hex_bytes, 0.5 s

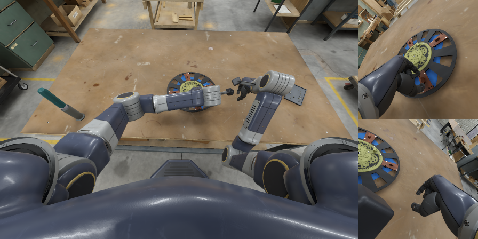R 300 489 375, 0 100 0, 18 0 98, 14, tips 15 27 124, 15 67 125, 6 44 74, -10 40 66, -22 39 59. L 101 553 379, -1 100 1, 23 1 -97, 14, tips 15 -27 124, 15 -67 126, 6 -43 74, -10 -40 66, -22 -39 59. Base. Head 0 64. Camera 1351, 0 90 44, 100 0 0

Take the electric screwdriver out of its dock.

800800800800800800DB78008008008008008008008008008008008008008008007F47FB665800800800DAE800800800800800800800800800800800800800800800800800800800800
